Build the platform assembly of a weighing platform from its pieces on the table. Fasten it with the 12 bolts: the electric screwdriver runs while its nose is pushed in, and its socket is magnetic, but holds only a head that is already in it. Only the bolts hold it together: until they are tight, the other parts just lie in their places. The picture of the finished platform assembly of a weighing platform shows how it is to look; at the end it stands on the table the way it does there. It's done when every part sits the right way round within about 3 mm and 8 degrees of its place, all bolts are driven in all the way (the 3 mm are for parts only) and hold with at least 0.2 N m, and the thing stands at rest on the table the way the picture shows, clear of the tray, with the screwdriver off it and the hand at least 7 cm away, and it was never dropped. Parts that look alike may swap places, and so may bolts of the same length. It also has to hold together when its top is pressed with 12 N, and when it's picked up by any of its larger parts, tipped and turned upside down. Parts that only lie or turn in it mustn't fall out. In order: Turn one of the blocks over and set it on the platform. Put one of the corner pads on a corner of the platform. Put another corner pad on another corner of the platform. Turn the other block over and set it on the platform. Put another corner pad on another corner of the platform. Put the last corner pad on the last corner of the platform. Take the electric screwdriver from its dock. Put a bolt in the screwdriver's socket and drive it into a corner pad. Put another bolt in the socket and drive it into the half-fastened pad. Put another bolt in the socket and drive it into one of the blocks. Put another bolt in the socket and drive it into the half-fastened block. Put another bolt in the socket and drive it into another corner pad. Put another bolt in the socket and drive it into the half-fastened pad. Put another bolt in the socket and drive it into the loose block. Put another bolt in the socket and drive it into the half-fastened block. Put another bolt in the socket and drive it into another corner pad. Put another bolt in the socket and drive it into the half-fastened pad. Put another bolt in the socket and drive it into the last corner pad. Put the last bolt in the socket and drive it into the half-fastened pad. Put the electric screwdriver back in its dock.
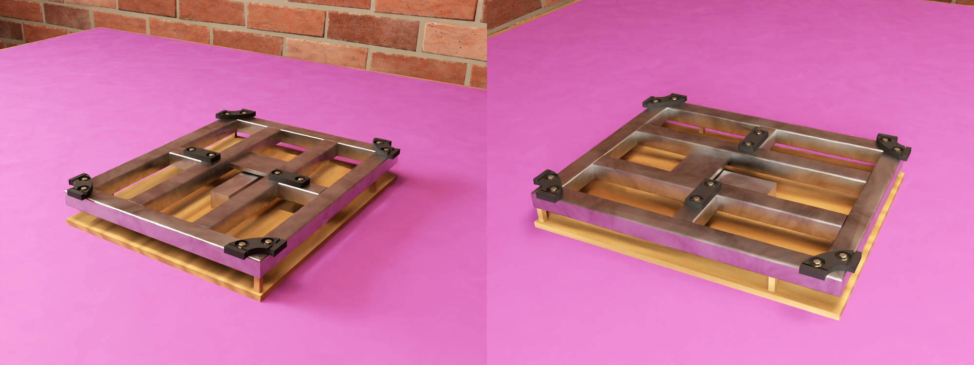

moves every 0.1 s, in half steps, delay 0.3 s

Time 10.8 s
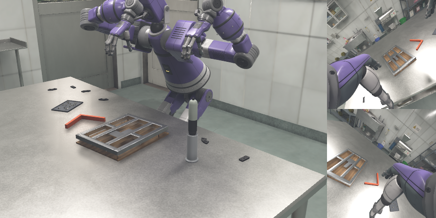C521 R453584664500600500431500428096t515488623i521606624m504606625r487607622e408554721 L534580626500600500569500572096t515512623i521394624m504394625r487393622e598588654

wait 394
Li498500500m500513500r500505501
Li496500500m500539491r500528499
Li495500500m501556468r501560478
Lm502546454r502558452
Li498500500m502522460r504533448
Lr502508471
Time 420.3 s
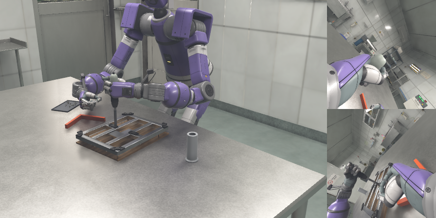C521 R430635632591503458458511410000t518539606i519552608m506543571r490541563e431631740 L442603606425495565565506576000t535436603i520462567m506463567r491466561e547628642

L498440508500506502500
R500500500 L498430518502510506500
L496424530504518510500i502491490
L493426542506526514500
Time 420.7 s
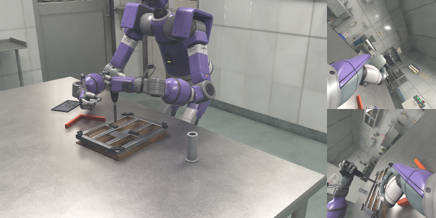C521 R430635632591503458458511410000t518539606i519552608m506543571r490541563e431631740 L442596605425493566566506575000t535436603i520462567m505463567r491466561e547627639

L491432552508532516500
L491440556510534518500
L493448556512534518500
L493456554512530516500
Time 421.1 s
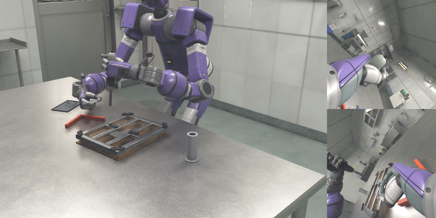C521 R430635632591503458458511410000t518539606i519552608m506543571r490541563e431631740 L442580613437484576576509564000t535436603i520462567m506463567r491466561e543624635

L493464550508522512500e474502504
L495470544504516508500r499491490
L498476534502508504500
L498480528502504500500
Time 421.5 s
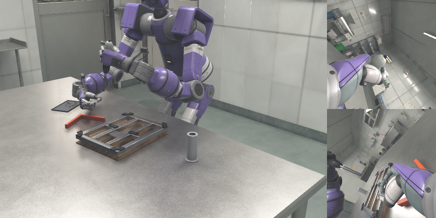C521 R430635632591503458458511410000t518539606i519552608m506543571r490541563e431631740 L441569626460469586588514546000t535436603i520462567m506463567r491466561e534624636

L498488516m500490492
hold
Li501491491
L500500500498500502500
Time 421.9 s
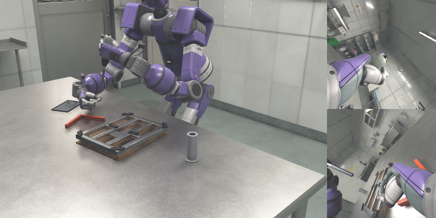C521 R430635632591503458458511410000t518539606i519552608m506543571r490541563e431631740 L441564633465466588590515541000t535436603i520462567m506463566r490466561e532625636

hold
hold
hold
Lr499491491
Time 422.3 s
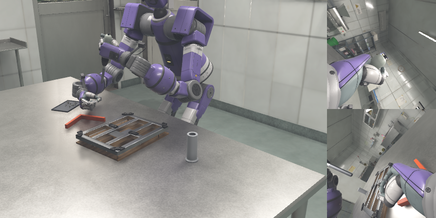C521 R430635632591503458458511410000t518539606i519552608m506543571r490541563e431631740 L440564633466466588590516541000t535436603i520462567m506463566r490466561e532625636

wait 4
Li500491490
hold
Ri500498499
Lm500490493
hold
hold
Ri500499499 Li501491490
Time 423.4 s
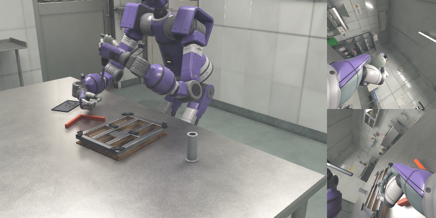C521 R430635632591503458458511410000t518539606i519552608m506543571r490541563e431631740 L440564633466466588590516541000t535436603i519462567m506463566r490466561e531625636

hold
hold
Li502491491
hold
